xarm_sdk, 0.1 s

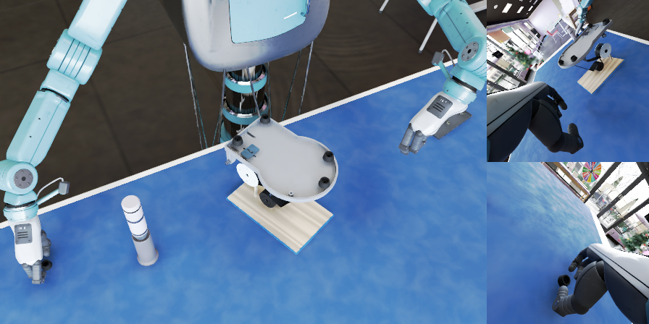R 334 -658 5, 0 0 -100, 94 -34 0, 22, tips 17 21 106, 17 72 108, 6 44 74. L 518 156 191, 0 0 -100, -26 97 0, 21, tips 17 -22 106, 17 -72 108, 6 -43 74. Base. Camera 963 -477 980, -56 28 -78, 44 90 0
right.set_servo_cartesian([333.8, -658.0, 4.6, -179.8, 0.0, 70.1])
right.set_gripper_position(191)
right.move_thumb(16.9, 21.2, 106.4)
right.move_index(17.0, 72.0, 108.1)
right.move_middle(6.2, 43.7, 74.3)
left.set_servo_cartesian([518.3, 155.7, 191.2, 179.9, 0.1, -165.1])
left.set_gripper_position(184)
left.move_thumb(17.1, -21.9, 106.4)
left.move_index(16.8, -71.8, 108.1)
left.move_middle(6.4, -43.5, 74.0)
base.move(0.0, 0.0, 0.0)

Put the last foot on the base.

right.set_servo_cartesian([333.3, -659.0, -2.4, -179.8, 0.1, 70.0])
right.move_index(16.7, 71.2, 107.3)
right.move_middle(6.3, 43.7, 73.9)
left.set_gripper_position(181)
left.move_thumb(17.0, -22.0, 106.5)
left.move_index(16.8, -71.9, 108.0)
left.move_middle(6.4, -43.5, 74.1)
